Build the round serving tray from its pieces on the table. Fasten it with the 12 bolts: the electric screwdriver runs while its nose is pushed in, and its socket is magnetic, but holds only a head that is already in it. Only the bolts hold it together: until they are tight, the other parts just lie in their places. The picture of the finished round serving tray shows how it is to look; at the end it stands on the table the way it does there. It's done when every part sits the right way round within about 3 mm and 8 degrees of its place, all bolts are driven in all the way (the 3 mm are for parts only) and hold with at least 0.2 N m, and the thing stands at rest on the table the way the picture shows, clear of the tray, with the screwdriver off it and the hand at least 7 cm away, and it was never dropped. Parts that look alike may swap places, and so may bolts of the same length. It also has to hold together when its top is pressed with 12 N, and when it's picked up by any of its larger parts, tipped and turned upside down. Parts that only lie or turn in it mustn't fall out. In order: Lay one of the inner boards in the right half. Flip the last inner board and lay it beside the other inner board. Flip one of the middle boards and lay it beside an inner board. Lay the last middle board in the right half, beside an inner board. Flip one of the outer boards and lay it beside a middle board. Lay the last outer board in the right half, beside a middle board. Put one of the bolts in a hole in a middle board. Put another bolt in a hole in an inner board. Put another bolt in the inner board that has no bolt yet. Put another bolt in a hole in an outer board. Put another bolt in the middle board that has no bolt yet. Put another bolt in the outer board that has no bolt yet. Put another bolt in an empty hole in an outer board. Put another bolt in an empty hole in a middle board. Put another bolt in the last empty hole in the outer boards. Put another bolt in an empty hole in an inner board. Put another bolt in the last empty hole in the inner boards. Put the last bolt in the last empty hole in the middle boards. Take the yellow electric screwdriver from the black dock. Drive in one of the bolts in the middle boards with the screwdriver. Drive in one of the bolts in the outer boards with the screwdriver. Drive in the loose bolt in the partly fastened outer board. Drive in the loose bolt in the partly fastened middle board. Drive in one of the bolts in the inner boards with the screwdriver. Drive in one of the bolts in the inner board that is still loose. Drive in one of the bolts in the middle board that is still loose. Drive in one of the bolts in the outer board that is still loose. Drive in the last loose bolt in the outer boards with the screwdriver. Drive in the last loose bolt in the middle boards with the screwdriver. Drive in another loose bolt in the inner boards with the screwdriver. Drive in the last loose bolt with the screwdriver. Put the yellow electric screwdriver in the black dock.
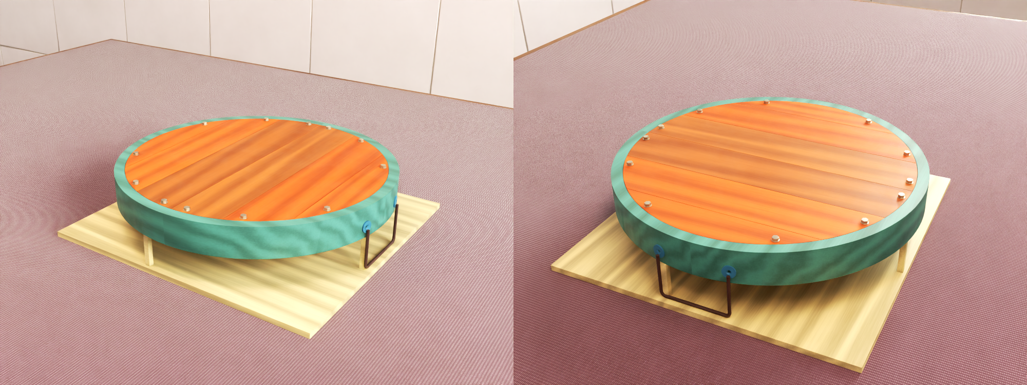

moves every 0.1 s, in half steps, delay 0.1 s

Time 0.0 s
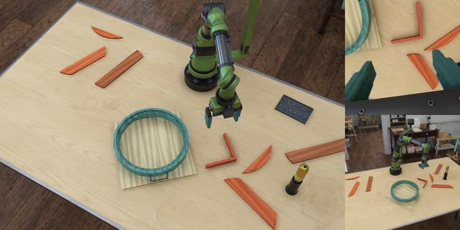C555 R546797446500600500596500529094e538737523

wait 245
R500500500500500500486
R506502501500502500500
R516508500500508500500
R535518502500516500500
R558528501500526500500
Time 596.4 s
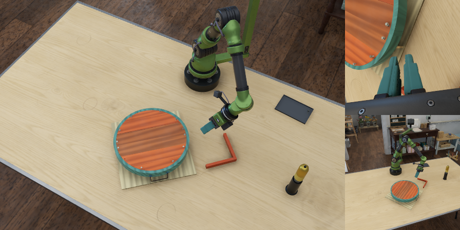C555 R536838463441581496560547565012e550740520

R609514526480534476500
R608512524480536474500
R610516524481536474500
R614516523481536474500
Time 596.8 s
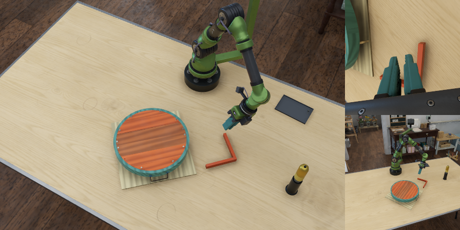C555 R560840468456590495582542540012e554740522

R612516521484536475500
R610516524486534475500
R610516522488534476500
R610514524490534476500
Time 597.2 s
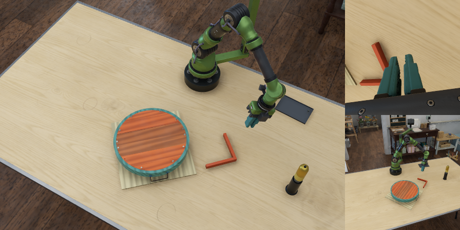C555 R584844474472596494595529513012e559741523

R611512527491532478500e525512494
R612512531493532477500
R611512534495532479500
R607512537495530479500
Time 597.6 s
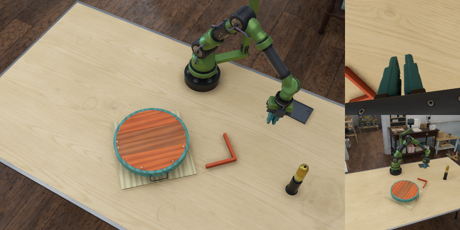C555 R607847480486599494598513487012e565744522

R602510542495530479500
R599508547497530480500
R600508551499528480500
R599508553499528480500
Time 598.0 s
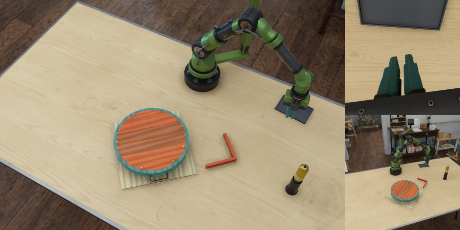C555 R632849491501600493593497464012e574748525

R588506553500526482500
R575506548501522485500
R553504535502514489500
R531502519501508494500
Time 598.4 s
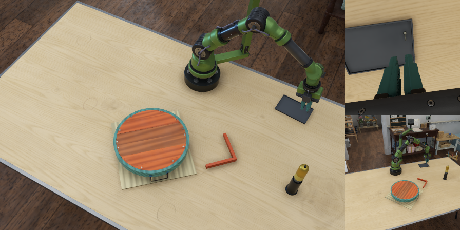C555 R647850500510599493586488450012e580751528

R514500507499504496500
hold
R500500500
hold
hold
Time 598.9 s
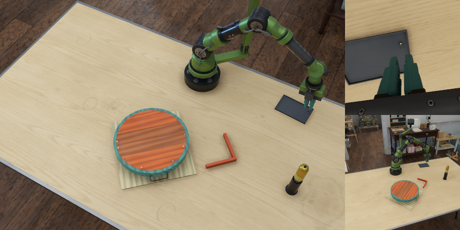C555 R650850502512599492584486448012e582751529

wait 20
R500502502
R505510503
R510520508
R516534515
R521542518500502500500
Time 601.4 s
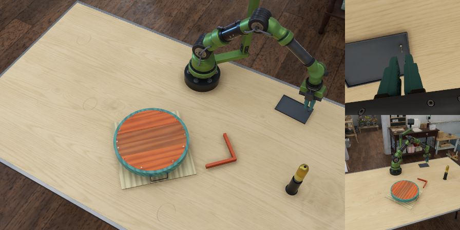C555 R651852503511599492584486448012e583753529

R515540513
R510530508
R505520503
R502512501
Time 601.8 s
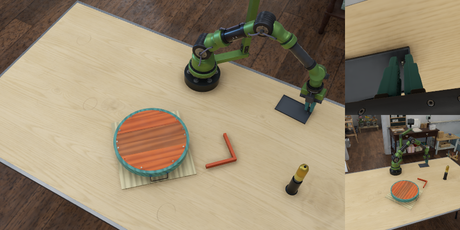C555 R654861506511599492584486447012e588758529

R500508500
R500506500
hold
R500502500
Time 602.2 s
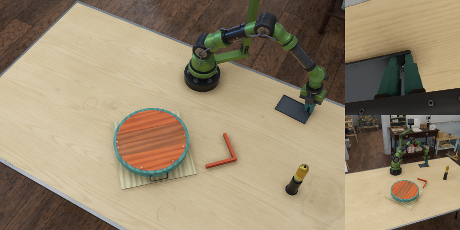C555 R654862506511599492584486447012e589758529

R500502500500500500488
hold
hold
hold
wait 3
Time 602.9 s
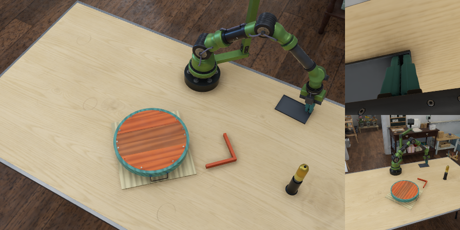C555 R654862506511599492584486447006e589758529

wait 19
R498496500
R498484499
R490476492500498502500
R476476483501494504500
R450480473504488507500
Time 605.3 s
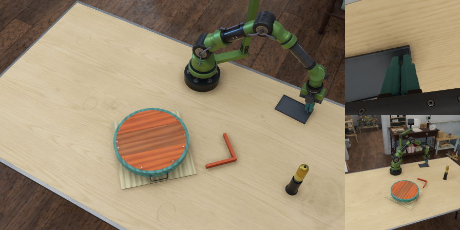C555 R653859504511599493584487448006e587757529

R426484458505484511500
R412488449508482515500
R407488446508480517500
R404486449508478517500
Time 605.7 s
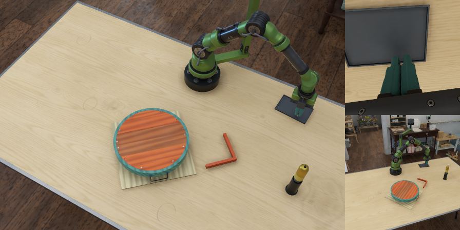C555 R637856495503600497591496458006e580752524

R397486454510476516500
R394486459510476516500
R394486461512476516500
R395486463512476518500
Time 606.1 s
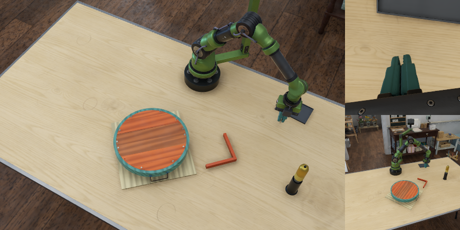C555 R615853486492600504596509475006e571748520

R396486467514474517500
R395486471514474517500
R393482474516472517500
R392480476518472516500
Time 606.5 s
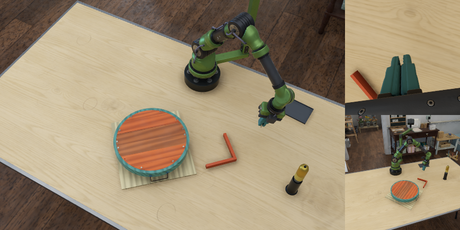C555 R593849479478597511597522495006e563746516

R392482476520472516500
R391482474521472518500
R391478472523470517500
R393478472524470517500
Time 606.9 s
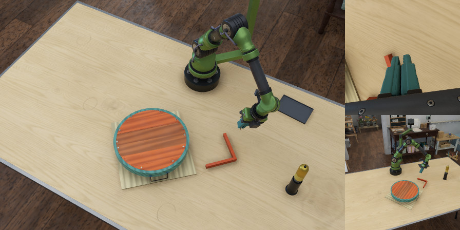C555 R569845473464591519593533519006e557745514

R396480469526472514500
R398482466528472514500e479514470
R397482462528472514500
R396480461528474514500
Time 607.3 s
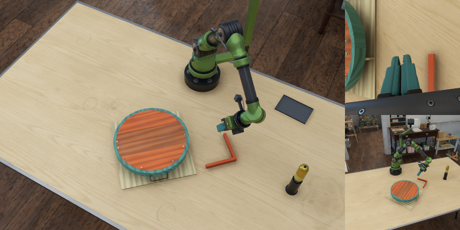C555 R544840465448581528581535547006e552748507

R396480459527476512500
R396482459527478510500
R397484462525480511500
R398486466525482511500
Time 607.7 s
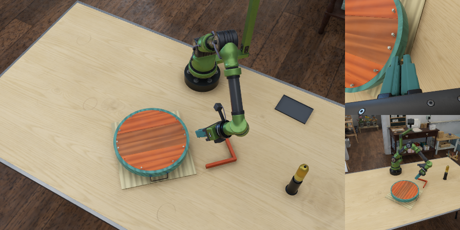C555 R525837457439572533571531564006e549751502

R396490467527482508500
R394494467526484506500
R393496472524484507500
R391498474524484507500
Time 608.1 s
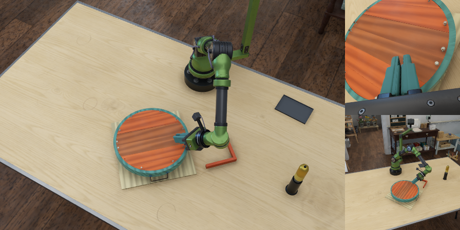C555 R499835449430560539560520578006e544759493

R390498476524486507500
R389498481524488507500
R388496487524488507500
R399498491522490505500
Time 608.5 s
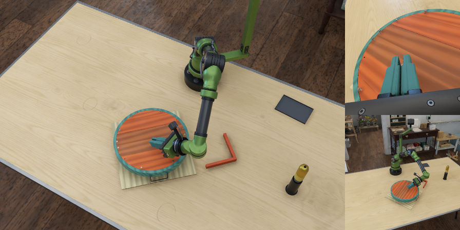C555 R476834445423549542551507585006e537768486

R416500491517492504500e461528484
R440500491511492504500
R466500496
R485500497502498501500
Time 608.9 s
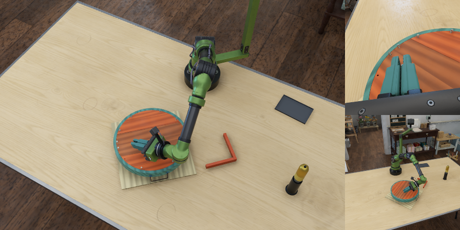C555 R463834444420543542547501588006e531772484

R492500500
R496502499
R496502501
hold
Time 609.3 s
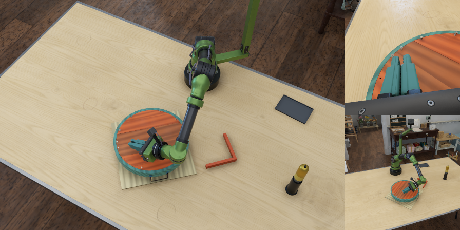C555 R461834443420542543547500588006e530773483

hold
hold
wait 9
R497500497
R491502490
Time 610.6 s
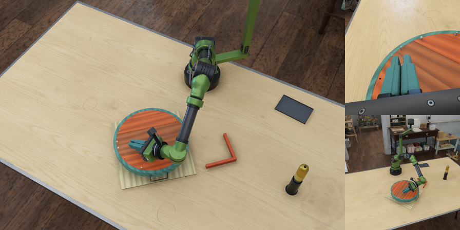C555 R461834443420542543547500588006e530773483

R485506481
R476508467
R470512458
R472514461
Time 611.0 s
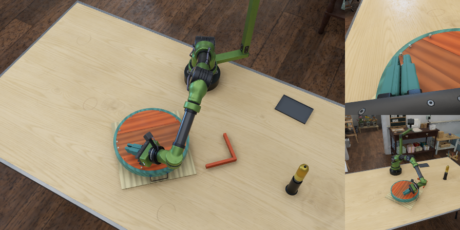C555 R456836437420542543548500588006e527782480

R479514472
R489514486
R495514495
R500510498
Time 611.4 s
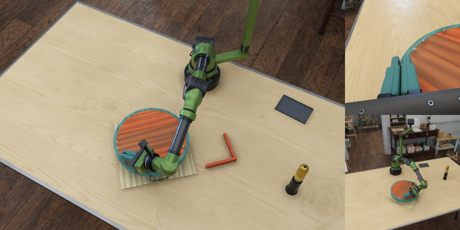C555 R453838433420542543547500588006e524788478

R502506500
R500504500
hold
hold
